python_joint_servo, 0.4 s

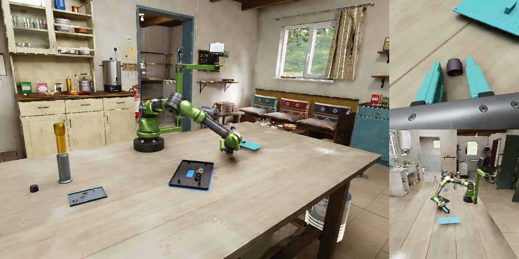R joints 9 73 53 85 -19 77 42, 295 315 22, -68 53 -50, 61 79 0, 37. Camera 1120 -569 438, -76 60 -25, 61 79 3
arm.servo_j([0.161, 1.270, 0.927, 1.490, -0.333, 1.352, 0.737])
arm.gripper.move(0.037)

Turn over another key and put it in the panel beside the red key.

arm.servo_j([0.158, 1.273, 0.922, 1.485, -0.334, 1.359, 0.738])
arm.gripper.move(0.000)
